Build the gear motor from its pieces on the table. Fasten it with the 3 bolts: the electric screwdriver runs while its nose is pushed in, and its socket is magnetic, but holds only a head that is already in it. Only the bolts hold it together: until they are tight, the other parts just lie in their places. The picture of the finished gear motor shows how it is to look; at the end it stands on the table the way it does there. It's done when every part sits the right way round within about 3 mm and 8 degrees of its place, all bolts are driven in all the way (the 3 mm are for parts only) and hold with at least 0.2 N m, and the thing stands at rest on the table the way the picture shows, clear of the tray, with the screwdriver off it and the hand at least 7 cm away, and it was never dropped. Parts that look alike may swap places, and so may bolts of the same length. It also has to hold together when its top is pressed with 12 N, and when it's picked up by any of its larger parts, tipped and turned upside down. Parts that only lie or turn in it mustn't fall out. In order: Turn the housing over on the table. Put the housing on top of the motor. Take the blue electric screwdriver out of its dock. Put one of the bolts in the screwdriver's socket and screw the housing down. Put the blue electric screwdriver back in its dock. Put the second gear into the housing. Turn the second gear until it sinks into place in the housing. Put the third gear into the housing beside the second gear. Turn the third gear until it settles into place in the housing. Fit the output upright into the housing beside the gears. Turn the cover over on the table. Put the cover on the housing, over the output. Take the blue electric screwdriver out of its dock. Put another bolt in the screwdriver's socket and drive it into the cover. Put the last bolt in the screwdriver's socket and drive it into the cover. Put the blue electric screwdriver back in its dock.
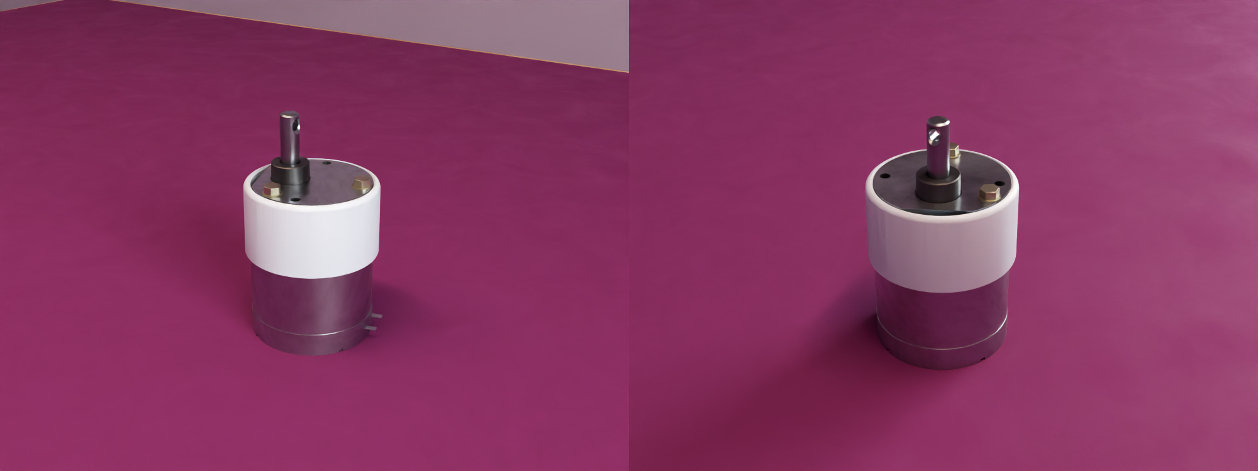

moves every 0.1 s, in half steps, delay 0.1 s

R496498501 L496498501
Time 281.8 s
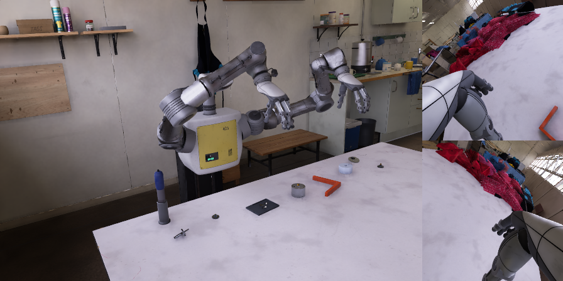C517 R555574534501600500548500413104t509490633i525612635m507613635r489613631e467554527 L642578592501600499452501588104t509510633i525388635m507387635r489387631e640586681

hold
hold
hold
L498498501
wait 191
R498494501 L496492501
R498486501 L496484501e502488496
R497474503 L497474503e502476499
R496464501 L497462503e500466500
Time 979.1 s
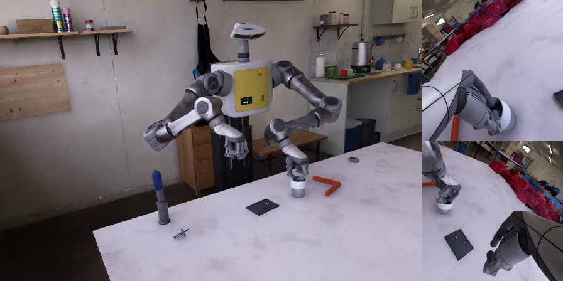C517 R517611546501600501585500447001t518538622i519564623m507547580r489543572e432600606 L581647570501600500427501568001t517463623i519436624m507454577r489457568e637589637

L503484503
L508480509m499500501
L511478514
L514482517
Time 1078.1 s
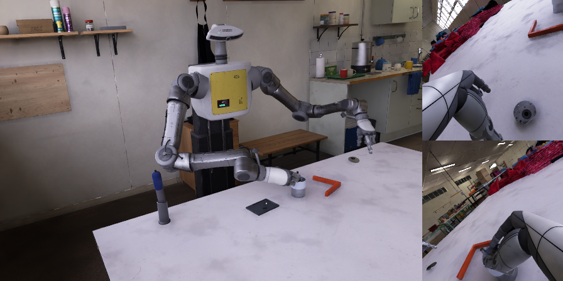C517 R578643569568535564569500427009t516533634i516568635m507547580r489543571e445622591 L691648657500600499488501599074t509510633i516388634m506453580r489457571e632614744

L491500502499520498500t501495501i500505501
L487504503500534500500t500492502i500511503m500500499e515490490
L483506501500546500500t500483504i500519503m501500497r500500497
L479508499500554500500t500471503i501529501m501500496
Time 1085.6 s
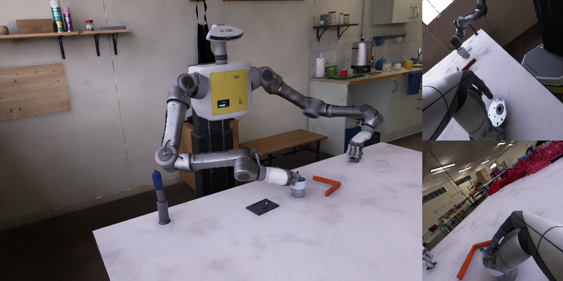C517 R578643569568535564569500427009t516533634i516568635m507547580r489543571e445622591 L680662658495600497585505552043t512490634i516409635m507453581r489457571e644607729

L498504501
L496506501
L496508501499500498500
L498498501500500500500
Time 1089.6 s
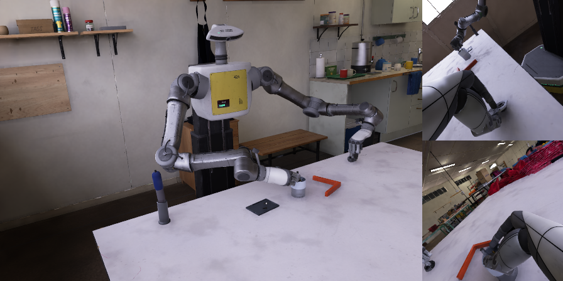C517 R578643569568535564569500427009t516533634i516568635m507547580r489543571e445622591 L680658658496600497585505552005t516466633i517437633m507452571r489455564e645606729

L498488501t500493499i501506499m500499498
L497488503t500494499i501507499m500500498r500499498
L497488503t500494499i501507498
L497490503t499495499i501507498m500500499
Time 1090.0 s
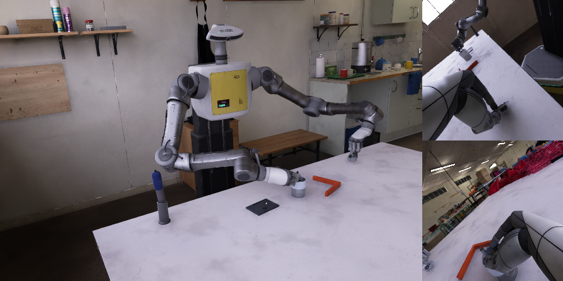C517 R578643569568535564569500427009t516533634i516568635m507547580r489543571e445622591 L679657658496600497585505553000t517461632i518441633m507452569r489454561e645605730

Lt500494499i501507498
Lt500494498
Lt500494498r500500499
Lt500493498i501507498
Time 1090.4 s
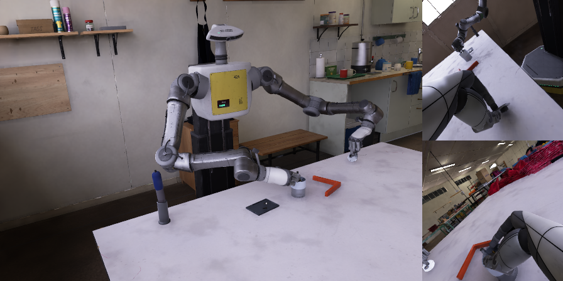C517 R578643569568535564569500427009t516533634i516568635m507547580r489543571e445622591 L679656658496600497585505553000t517459632i518443633m507452568r489453561e645605730

Lt500494498
Lt500494498
L497496500t500493498i501508497
L497492500t500492498
L498486501t500492498
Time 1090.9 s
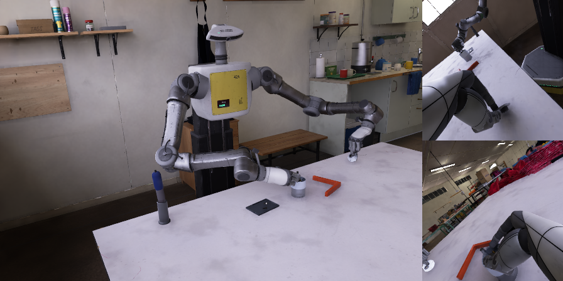C517 R578643569568535564569500427009t516533634i516568635m507547580r489543571e445622591 L679656658496600497585505553000t517460633i518444634m507452568r489453560e645605730

L498480501t500492498
L497480503501504494500t499493498i501508497
L493484501504510486500t499494498
L489490499508516478500t499493498
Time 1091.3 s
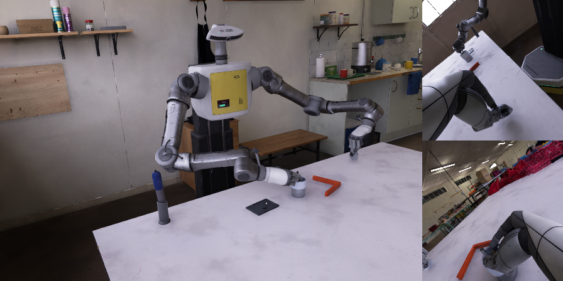C517 R579643569568535564569500427009t516533634i516568635m507547580r489543571e445622591 L680653658497600498586504552000t517458633i518444634m507452568r489453560e646603731

L486496498510522471500t499493498
L483502498512526467500t499493498i501509497
L483504498512528464500t499493498
L486504498512528464500t500493498i502509497
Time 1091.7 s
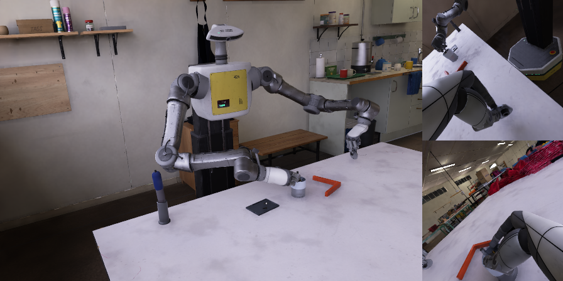C517 R578643569568535564569500427009t516533634i516568635m507547580r489543571e445622591 L678652658516599504591484538000t517458633i518444634m507452568r489453560e646602733

L486504498511528463500t500492497i502509496
L486502498511526466500t500491497
L487502500509520472500t500491497i501509496
L490500500506512482500t500491497
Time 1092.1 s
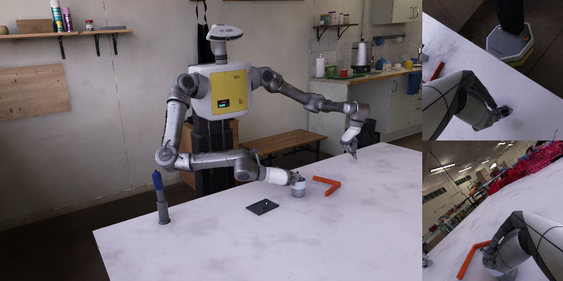C517 R578643569568535564569500427009t516533634i516568635m507547580r489543571e445622591 L677653657542591506589458518000t517458633i519445634m507452568r489453560e647600734

Lt500491497
Lt500491497
Lt500491497
Lt500491497
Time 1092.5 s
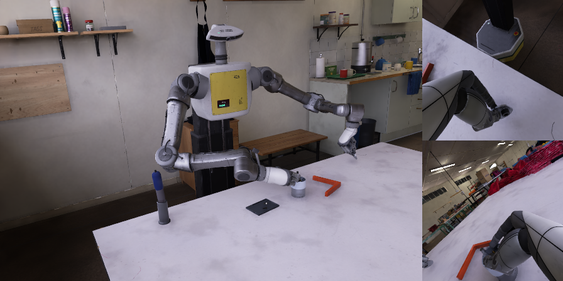C517 R578643569568535564569500427009t516533634i516568635m507547580r489543571e445622591 L676654657549587506586451512000t517458633i518445634m507452568r489453560e647600734

Lt500491497
L498500501t500491497
L496504501t500491497
L496506501t500491497
L496508501t500491497
L497508503t500491497
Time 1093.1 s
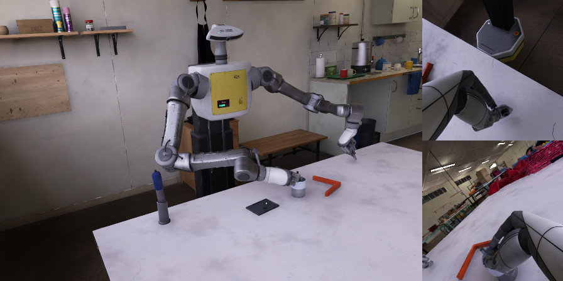C517 R578643569568535564569500427009t516533634i516568635m507547580r489543571e445622591 L676655657549587506586451512000t517458633i518445634m507452568r489453560e647600734

L496506501t500492497
L496506501t500492497
L496508501502502499500t500492497
L496510501t499492498
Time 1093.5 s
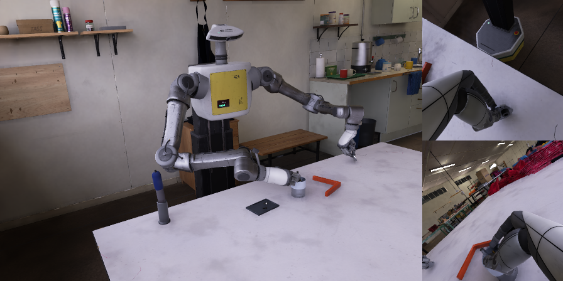C517 R578643569568535564569500427009t516533634i516568635m507547580r489543571e445622591 L676656657549587506586451512000t517458633i518445634m507452568r489453560e646601734

L498498501500500500500t499492498i502510497
L501494502t499492498
Lt499491497
Lt499490497i501510496
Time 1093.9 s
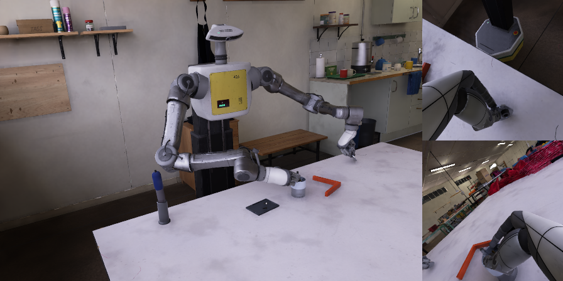C517 R578643569568535564569500427009t516533634i516568635m507547580r489543571e445622591 L675657657549587506586450511000t517459633i519446634m507452568r489453560e646601734

Lt500489497
Lt500489497
Lt500489496
Lt500491497i502508497
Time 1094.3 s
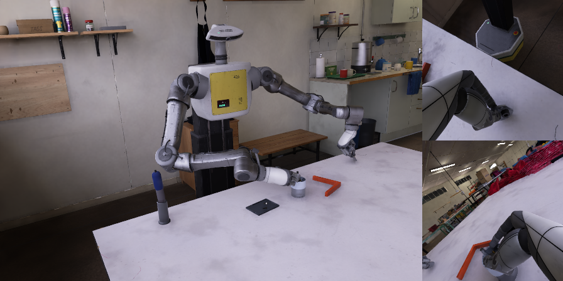C517 R578643569568535564569500427009t516533634i516568635m507547580r489543571e445622591 L675657657549587506586450511000t517459634i518446634m507452568r489453560e646601734

L501500502500500503500t500496499i501503499
L501498502499500506500t500501500i500499500
L503498500499500511500
L503500500498500514500i500501500
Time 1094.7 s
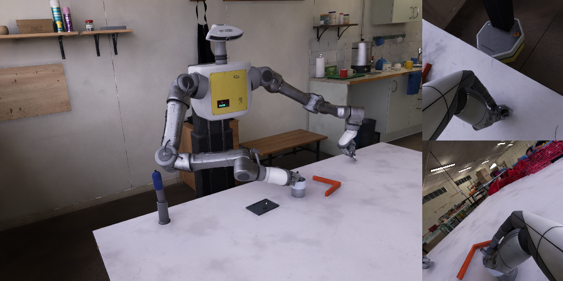C517 R578643569568535564569500427009t516533634i516568635m507547580r489543571e445622591 L676657657547588506587453511000t517460634i518444635m507452568r489453560e647601734

L503500500498500517500i500501500
L503500500497500518500t500501500i500500499
L504502502496500521500t499504500i499496499
L503506503498500522500t500501500m500500502r500501503
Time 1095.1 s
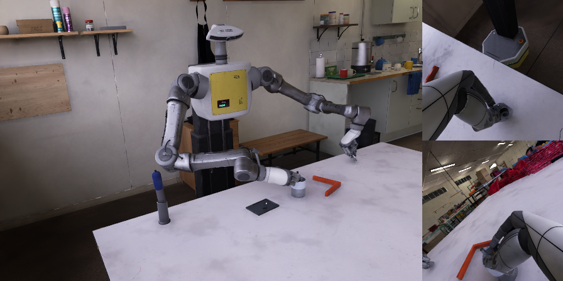C517 R578643569568535564569500427009t516533634i516568635m507547580r489543571e445622591 L676657657535594504593465512000t517461634i518444635m507452568r489453560e647601732

L504506502498500522500t499504500i498492500
L503506500496500524500t500502500i499495501m500500502r500502505
L503506500496500524500t499506500i499493501m500503505r500501505
L503508500496500521500t499503500i499496501m500502505r500501506e508496475
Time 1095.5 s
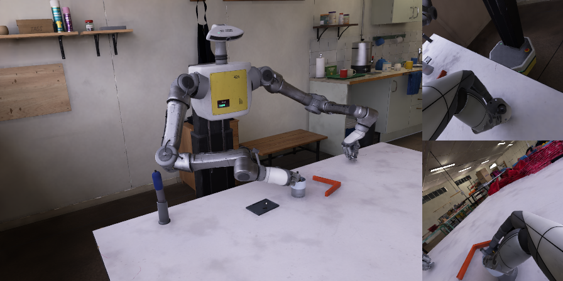C517 R578643569568535564569500427009t516533634i516568635m507547580r489543571e445622591 L677660657518598502597481513005t516465634i517436635m507452570r489455564e648601729

L501506502498500520500t499506500i499494500m500500503r500501505
L497506503498500517500t500502500i500498500m500500502r500501504
L493502501498500514500t499505500i500496500m500500502e503498482
L489500499499500511500t500502500i500498500m500500502
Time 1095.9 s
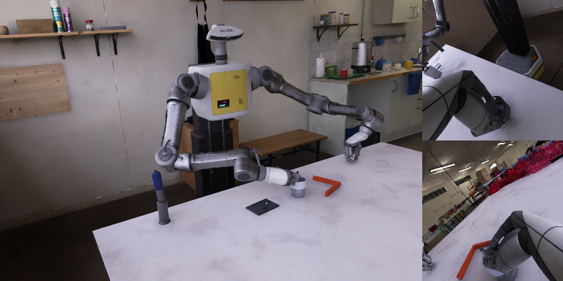C517 R578643569568535564569500427009t516533634i516568635m507547580r489543571e445622591 L677662657505600500599495513012t515470634i516431635m507453575r489457570e649601725

L489486499499500508500t499505500i500495500m500500502r500500501e509488495
L490474500t499508500i500492500m500500502e513476503
L496466501t498511500i500488500m499500502e518464506
L497466503t498511500i499489500m499500502
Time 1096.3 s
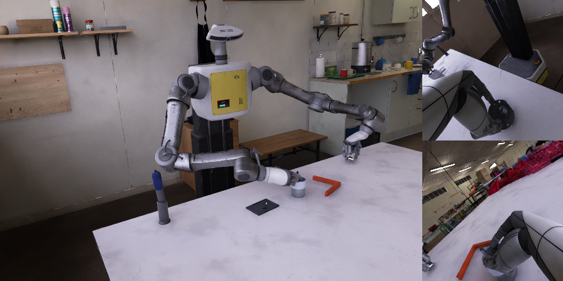C517 R578643569568535564569500427009t516533634i516568635m507547580r489543571e445622591 L675659657500600500599500513022t514477634i517423635m507453578r489457571e651598725

L497476503t499510500i500490500m500500502
L498488501t499510500i500490500
Lt499507500
Lt500503500
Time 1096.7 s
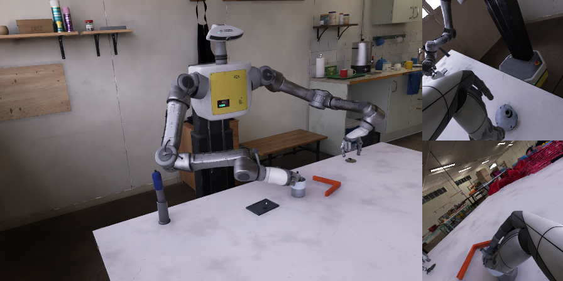C517 R578643569568535564569500427009t516533634i516568635m507547580r489543571e445622591 L675655657500600500599500513042t512490634i516410636m507453580r489457571e652594726

hold
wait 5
L497494497
L495490491
L495484481
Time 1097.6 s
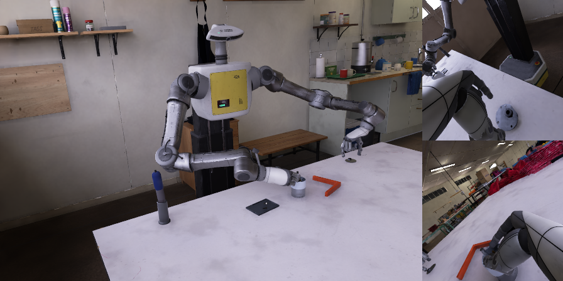C517 R578643569568535564569500427009t516533634i516568635m507547580r489543571e445622591 L675655656500600500599500513044t512491634i516408635m507453580r489457571e652594726

L495480471
L496474463498500501500
L496472460
L496476467e509488467
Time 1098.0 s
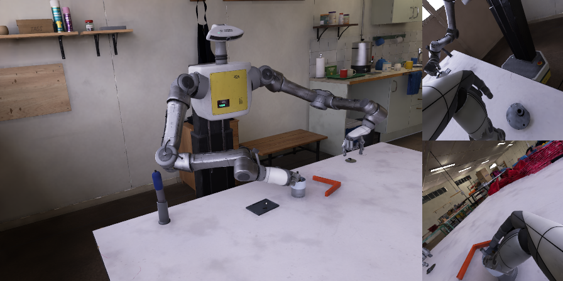C517 R578643569568535564569500427009t516533634i516568635m507547580r489543571e445622591 L674651650499600499599501513044t512491634i516408635m507453580r489457571e653594722

L495482478
L497488490500500500500e507488487
hold
hold
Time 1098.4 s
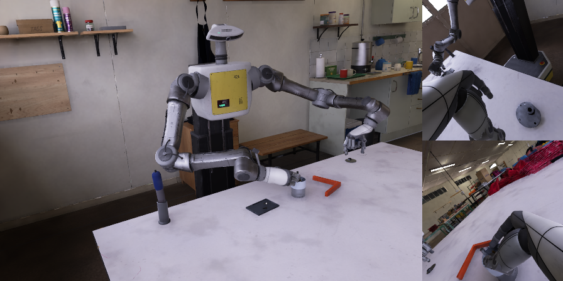C517 R578643570568535564569500427009t516533634i516568635m507547580r489543571e445622591 L674648646499600500599501513044t512491634i516408635m507453580r489457571e655591718

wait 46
Lt500503500i500496500
Lt499509501i500489501
Lt498515500i500485500
Lt497516499i500486499
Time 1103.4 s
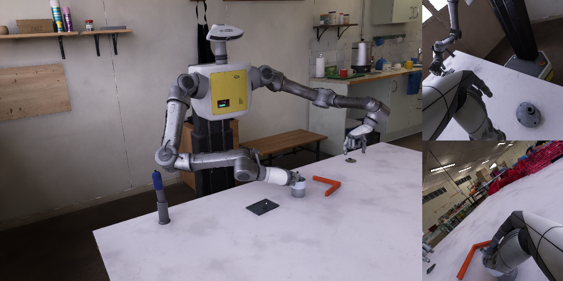C517 R578643569568535564569500427009t516533634i516568635m507547580r489543571e445622591 L674648646499600499599501513054t511497635i516399636m507453580r489457571e655591718

Li500491498
hold
hold
hold
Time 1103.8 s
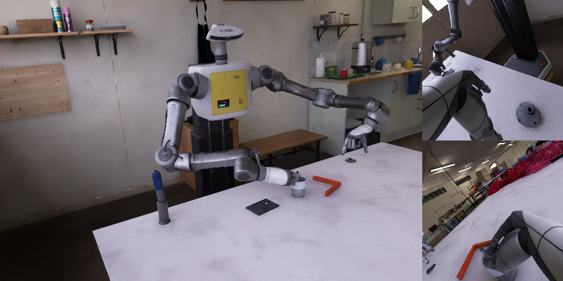C517 R578643569568535564569500427009t516533634i516568635m507547580r489543571e445622591 L674648646499600499599501513073t509510633i516388634m507453580r489457571e655591718

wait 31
Lt500499500i500501500
R492496499498500501500 L497498503500496500500
R483490495495498504500 L498498504500492500500t500498501i500503501
R467480491491498508500 L498500507500484500500t500496501i500505502
R449470484487496513500 L499502508500476500500t500498500i500504501
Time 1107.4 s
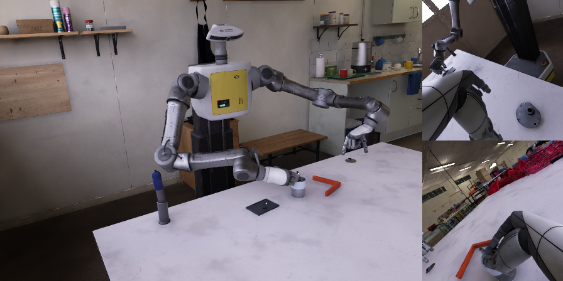C517 R577642569567537564569500428009t516533634i516568635m507547580r489543571e444621590 L674648646499600500599501515072t509509633i516389634m507453580r489457571e655591719

R430462480484494518500 L500504513500466500500t501495500i500506500
R417456474478492520500 L500504516500458500500t501496500
R411454472476492522500 L501506517500454500500t501493500i500504500
R409452470476492522500 L504508517499454498500i500505500
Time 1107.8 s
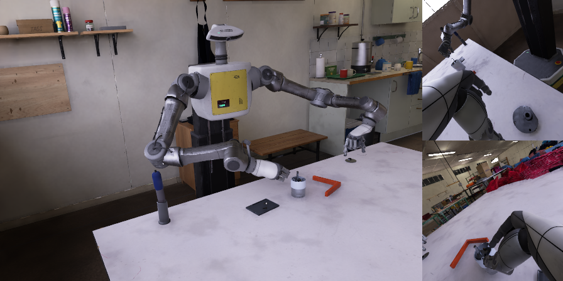C517 R564636564560552561571499430009t516533634i516568635m507547580r489543571e433613586 L674649648499600500593501537062t510504634i516396635m507453580r489457571e653592726

R412452471476492524500 L503508516499454498500t501493500i500508500
R414452469476492524500 L501508517497452500500t501495500i500510497
R411452469475492523500 L501508517498452501500t501493498i500511493
R409452470475490523500 L502508519500454500500t502491495i500505496
